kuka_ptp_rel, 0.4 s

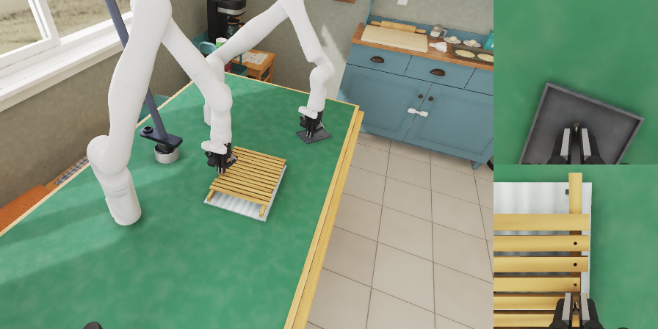R joints 70 30 24 120 -22 34 -116, 283 -36 79, 0 0 -100, -100 -8 0, 6. L joints -30 48 -31 101 40 42 84, 526 426 29, 2 5 -100, -95 31 0, 8. Camera 678 -801 889, -26 69 -67, 91 40 5

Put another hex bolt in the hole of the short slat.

R: PTP_REL {A1 -0.46, A2 0.62, A3 -0.51, A4 0.29, A5 -0.51, A6 -0.92, A7 0.51}
R: GRIP(3.6)
L: PTP_REL {A1 0.03, A2 -0.02, A3 0.02, A4 -0.02, A5 -0.11, A6 0.00, A7 -0.15}
L: GRIP(1.5)
